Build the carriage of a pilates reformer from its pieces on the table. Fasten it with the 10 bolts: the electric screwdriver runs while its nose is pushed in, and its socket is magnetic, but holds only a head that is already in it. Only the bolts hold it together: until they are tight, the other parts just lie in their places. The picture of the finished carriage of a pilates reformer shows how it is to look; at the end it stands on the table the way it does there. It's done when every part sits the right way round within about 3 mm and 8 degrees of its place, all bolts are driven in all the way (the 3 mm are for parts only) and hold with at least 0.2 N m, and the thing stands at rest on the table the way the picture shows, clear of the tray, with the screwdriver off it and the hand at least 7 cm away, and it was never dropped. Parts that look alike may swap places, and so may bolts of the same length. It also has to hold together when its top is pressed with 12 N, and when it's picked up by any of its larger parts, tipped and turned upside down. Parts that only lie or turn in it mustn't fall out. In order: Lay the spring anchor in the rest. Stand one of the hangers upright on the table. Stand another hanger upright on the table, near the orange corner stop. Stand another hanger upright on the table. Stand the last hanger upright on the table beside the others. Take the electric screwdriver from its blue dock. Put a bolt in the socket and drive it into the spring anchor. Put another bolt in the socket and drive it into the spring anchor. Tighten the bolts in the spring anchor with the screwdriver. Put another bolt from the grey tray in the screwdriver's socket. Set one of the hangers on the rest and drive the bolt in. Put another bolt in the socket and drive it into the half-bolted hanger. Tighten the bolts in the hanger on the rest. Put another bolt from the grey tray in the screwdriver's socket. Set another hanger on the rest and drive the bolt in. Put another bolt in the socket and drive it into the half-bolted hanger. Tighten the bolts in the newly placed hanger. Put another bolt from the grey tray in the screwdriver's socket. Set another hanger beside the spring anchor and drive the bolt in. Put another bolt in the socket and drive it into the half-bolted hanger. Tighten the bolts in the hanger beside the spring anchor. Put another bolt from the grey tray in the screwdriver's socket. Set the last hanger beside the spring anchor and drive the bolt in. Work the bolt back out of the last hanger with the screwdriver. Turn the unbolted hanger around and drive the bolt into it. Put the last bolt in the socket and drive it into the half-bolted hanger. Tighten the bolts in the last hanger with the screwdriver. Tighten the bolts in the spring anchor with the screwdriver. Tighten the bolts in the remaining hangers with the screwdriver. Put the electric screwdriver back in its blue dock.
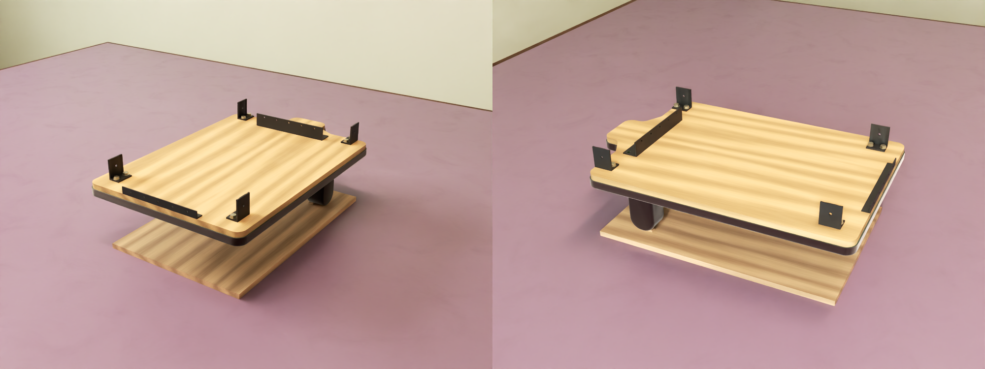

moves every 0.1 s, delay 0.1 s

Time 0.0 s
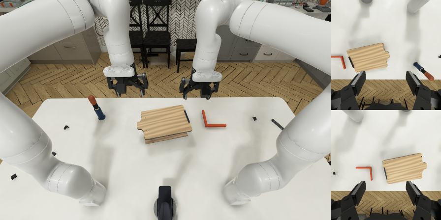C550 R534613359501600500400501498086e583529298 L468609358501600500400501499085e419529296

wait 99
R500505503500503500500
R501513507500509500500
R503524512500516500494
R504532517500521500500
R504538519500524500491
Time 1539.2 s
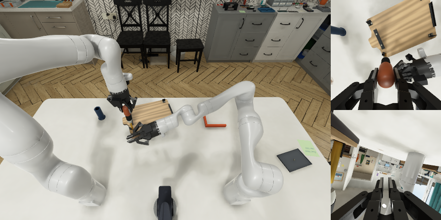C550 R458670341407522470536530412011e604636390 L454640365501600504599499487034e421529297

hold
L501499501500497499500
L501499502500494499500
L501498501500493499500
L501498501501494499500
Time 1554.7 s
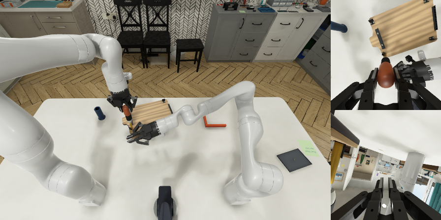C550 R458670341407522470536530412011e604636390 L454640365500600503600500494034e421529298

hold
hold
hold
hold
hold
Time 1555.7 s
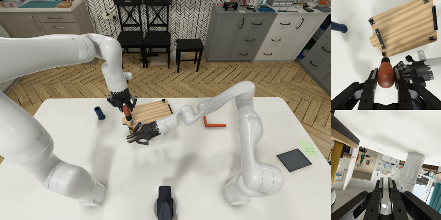C550 R458670341407522470536530412011e604636390 L454640365500600503600500494034e421529298

hold
L500502501
L500507500
L500508500
hold
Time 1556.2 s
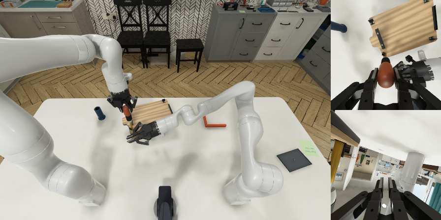C550 R458670341407522470536530412011e604636390 L454641365501600503600500494034e421529298

L500502501
L499498500
L499496500
L499496500
hold
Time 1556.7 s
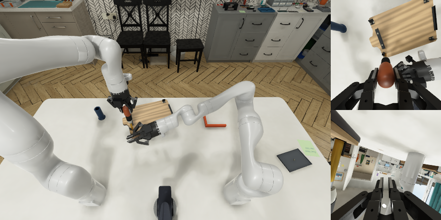C550 R458670341407522470536530412011e604636390 L454641365501600504600499494034e421529298

L500498500
hold
hold
hold
hold
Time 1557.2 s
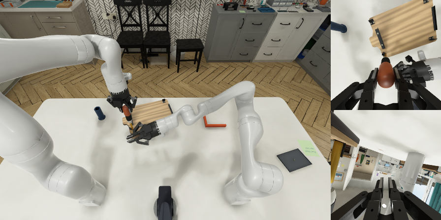C550 R458670341407522470536530412011e604636390 L454640365501600504600499494034e421529297

hold
hold
hold
hold
hold
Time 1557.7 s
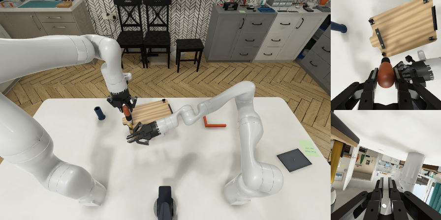C550 R458670341407522470536530412011e604636390 L454640365501600504600499494034e421529297

hold
hold
hold
hold
hold
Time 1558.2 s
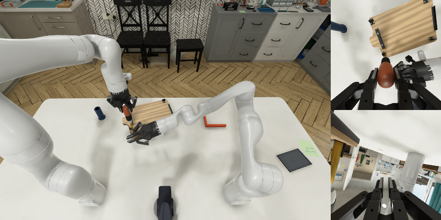C550 R458670341407522470536530412011e604636390 L454640365501600504600499494034e421529297

hold
hold
hold
hold
hold
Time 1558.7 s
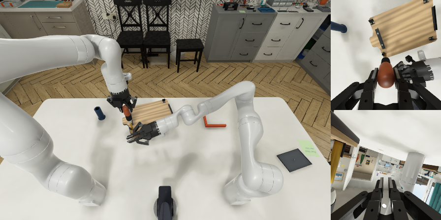C550 R458670341407522470536530412011e604636390 L454640365501600504600499494034e421529297

hold
hold
hold
hold
hold
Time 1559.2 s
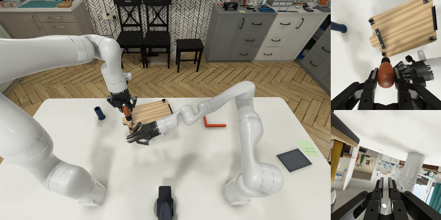C550 R458670341407522470536530412011e604636390 L454640365501600504600499494034e421529297

hold
hold
hold
hold
hold
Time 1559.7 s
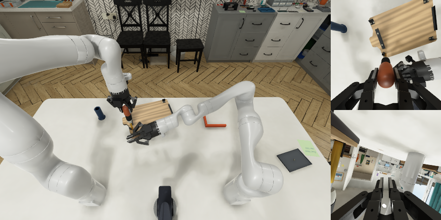C550 R458670341407522470536530412011e604636390 L454640365501600504600499494034e421529297

hold
hold
hold
hold
hold
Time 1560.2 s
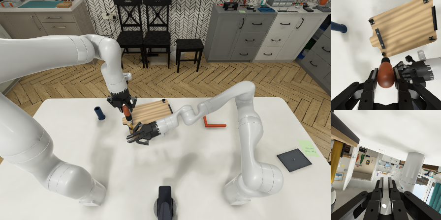C550 R458670341407522470536530412011e604636390 L454640365501600504600499494034e421529297

hold
hold
hold
hold
hold
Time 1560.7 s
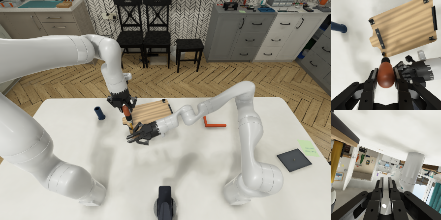C550 R458670341407522470536530412011e604636390 L454640365501600504600499494034e421529297

hold
hold
hold
hold
hold
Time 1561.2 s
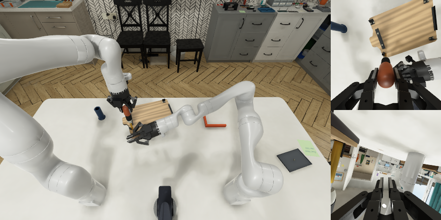C550 R458670341407522470536530412011e604636390 L454640365501600504600499494034e421529297

hold
hold
hold
hold
hold
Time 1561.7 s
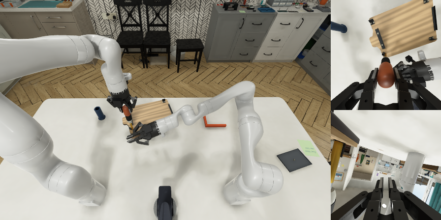C550 R458670341407522470536530412011e604636390 L454640365501600504600499494034e421529297

hold
hold
hold
hold
hold
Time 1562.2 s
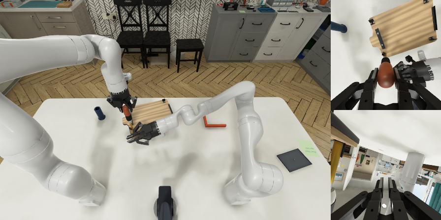C550 R458670341407522470536530412011e604636390 L454640365501600504600499494034e421529297

hold
hold
hold
hold
hold
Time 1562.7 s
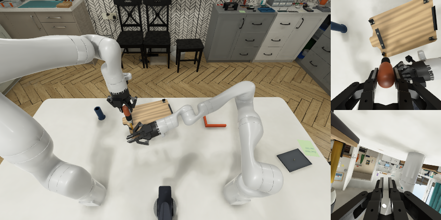C550 R458670341407522470536530412011e604636390 L454640365501600504600499494034e421529297

hold
hold
hold
hold
hold
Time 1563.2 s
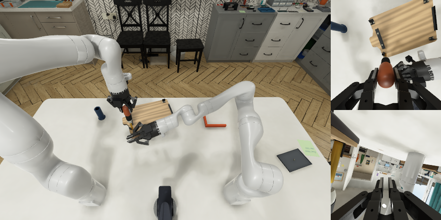C550 R458670341407522470536530412011e604636390 L454640365501600504600499494034e421529297

hold
hold
hold
L500502501
L500506501
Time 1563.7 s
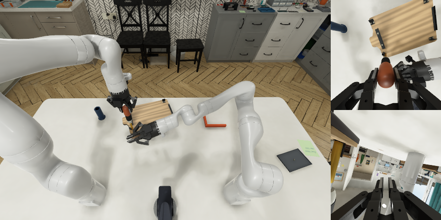C550 R458670341407522470536530412011e604636390 L454640365501600504600499494034e421529297

L500507501
hold
L500501501
L500497500
L500496500
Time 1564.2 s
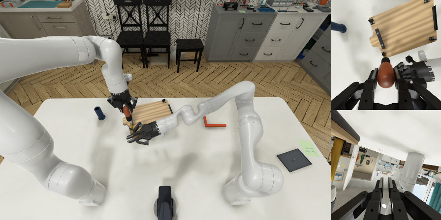C550 R458670341407522470536530412011e604636390 L454641365501600504600499494034e421529298

L500495500
L500496501
hold
hold
hold
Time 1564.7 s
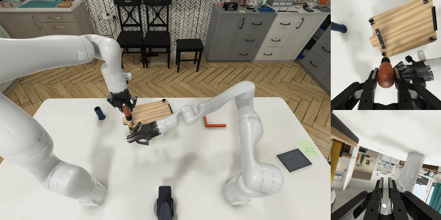C550 R458670341407522470536530412011e604636390 L454640365501600504600499494034e421529297

hold
hold
hold
hold
hold
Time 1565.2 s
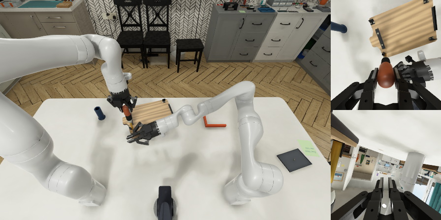C550 R458670341407522470536530412011e604636390 L454640365501600504600499494034e421529297

hold
hold
hold
hold
hold
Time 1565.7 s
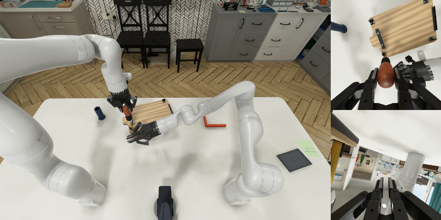C550 R458670341407522470536530412011e604636390 L454640365501600504600499494034e421529297

hold
hold
hold
hold
hold
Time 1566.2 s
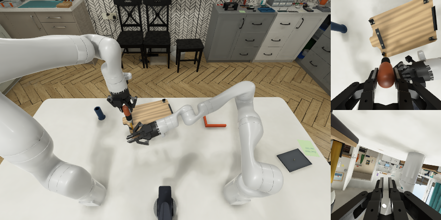C550 R458670341407522470536530412011e604636390 L454640365501600504600499494034e421529297

hold
hold
hold
hold
hold
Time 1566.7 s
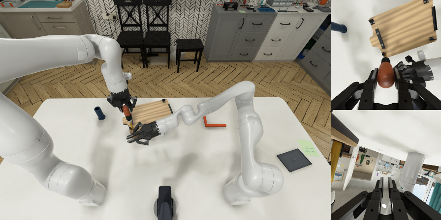C550 R458670341407522470536530412011e604636390 L454640365501600504600499494034e421529297

hold
hold
hold
hold
hold
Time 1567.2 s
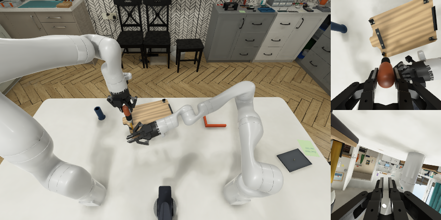C550 R458670341407522470536530412011e604636390 L454640365501600504600499494034e421529297

hold
hold
hold
hold
hold
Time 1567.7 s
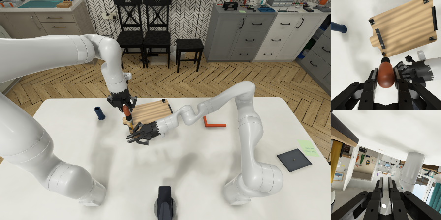C550 R458670341407522470536530412011e604636390 L454640365501600504600499494034e421529297

hold
hold
hold
hold
hold
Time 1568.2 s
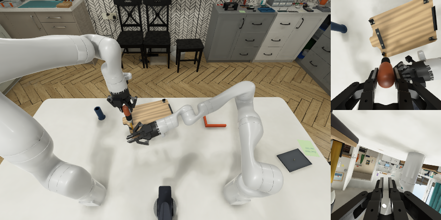C550 R458670341407522470536530412011e604636390 L454640365501600504600499494034e421529297

hold
hold
hold
hold
hold
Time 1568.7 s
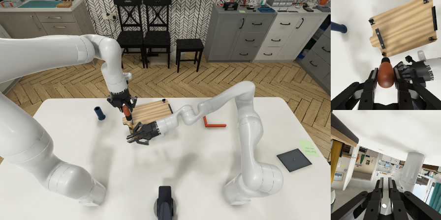C550 R458670341407522470536530412011e604636390 L454640365501600504600499494034e421529297

hold
hold
hold
hold
hold
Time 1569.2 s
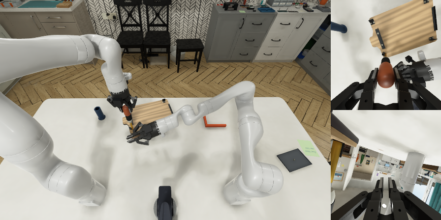C550 R458670341407522470536530412011e604636390 L454640365501600504600499494034e421529298

hold
hold
hold
hold
hold
